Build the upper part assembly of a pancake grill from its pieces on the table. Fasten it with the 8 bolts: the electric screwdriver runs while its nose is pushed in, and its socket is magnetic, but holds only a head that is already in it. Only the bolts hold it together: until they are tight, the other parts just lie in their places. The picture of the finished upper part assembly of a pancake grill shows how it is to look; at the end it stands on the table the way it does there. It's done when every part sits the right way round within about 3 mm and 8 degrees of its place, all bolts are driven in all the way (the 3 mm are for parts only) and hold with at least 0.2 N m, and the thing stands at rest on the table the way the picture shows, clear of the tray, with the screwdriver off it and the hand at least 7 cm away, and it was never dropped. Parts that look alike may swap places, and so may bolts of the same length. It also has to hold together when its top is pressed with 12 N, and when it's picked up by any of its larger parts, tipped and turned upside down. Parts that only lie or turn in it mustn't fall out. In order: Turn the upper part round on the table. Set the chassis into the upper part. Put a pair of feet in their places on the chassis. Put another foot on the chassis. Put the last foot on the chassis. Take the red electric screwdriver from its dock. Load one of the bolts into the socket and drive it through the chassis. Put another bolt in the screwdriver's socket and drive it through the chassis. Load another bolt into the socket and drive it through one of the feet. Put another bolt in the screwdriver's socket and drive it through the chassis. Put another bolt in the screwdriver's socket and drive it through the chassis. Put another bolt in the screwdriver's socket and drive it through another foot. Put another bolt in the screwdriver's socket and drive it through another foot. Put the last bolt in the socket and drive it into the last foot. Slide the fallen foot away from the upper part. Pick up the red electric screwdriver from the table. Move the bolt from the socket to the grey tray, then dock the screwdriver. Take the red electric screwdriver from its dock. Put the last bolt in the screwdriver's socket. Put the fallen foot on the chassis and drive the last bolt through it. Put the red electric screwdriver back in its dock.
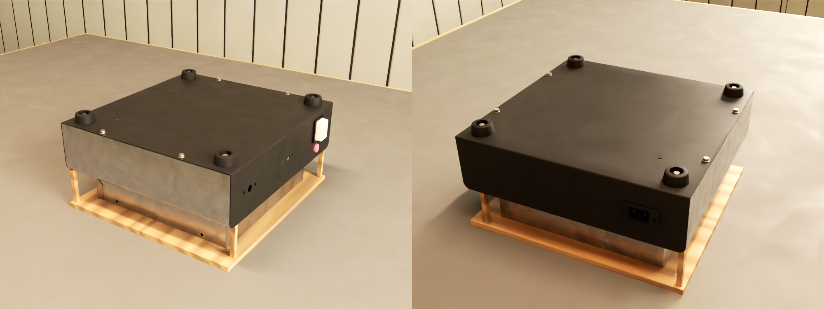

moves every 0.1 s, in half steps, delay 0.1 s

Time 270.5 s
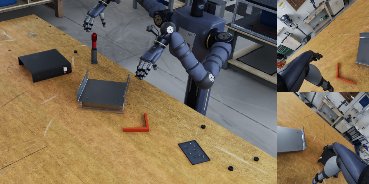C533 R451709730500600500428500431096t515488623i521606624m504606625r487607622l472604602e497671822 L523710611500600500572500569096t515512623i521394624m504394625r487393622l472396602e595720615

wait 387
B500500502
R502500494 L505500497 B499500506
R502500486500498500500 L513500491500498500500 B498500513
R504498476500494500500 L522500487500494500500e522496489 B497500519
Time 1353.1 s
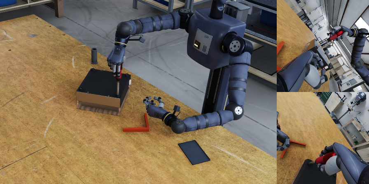C533 R489726631500600509471509405022t516529624i524566625m507566625r490543556l478542551e506702724 L534757627488483598599500512003t518466606i518440608m506457574r490460566l479461560e639759609

hold
hold
hold
Rt502522492
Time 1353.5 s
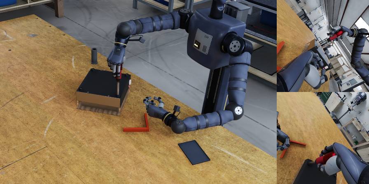C533 R489727631500600509471509405022t516529624i524566625m507566625r490543556l478542551e506702724 L534757627488483598599500512003t518466606i518440608m506457574r490460566l479461560e639759609

hold
hold
hold
hold
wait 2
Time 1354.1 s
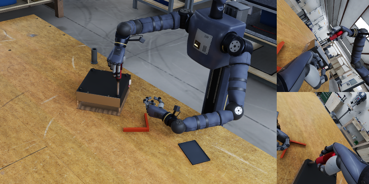C533 R489726631500600509471509405022t516529624i524566625m507566625r490543556l478542551e506702724 L534757627488483598599500512003t518466606i518440608m506457574r490460566l479461560e639759609

hold
hold
hold
hold
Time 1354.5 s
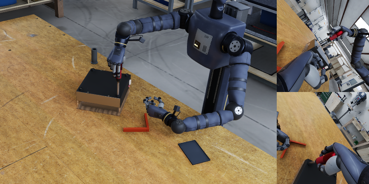C533 R489726631500600509471509405022t516529624i524566625m507566625r490543556l478542551e506702724 L534757627488483598599500512003t518466606i518440608m506457574r490460566l479461560e639759609

hold
hold
hold
hold
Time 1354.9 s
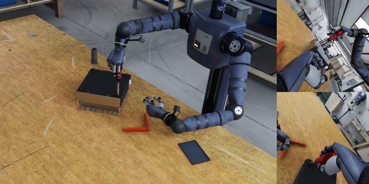C533 R489726631500600509471509405022t516529624i524566625m507566625r490543556l478542551e506702724 L534757627488483598599500512003t518466606i518440608m506457574r490460566l479461560e639759609

hold
hold
hold
hold
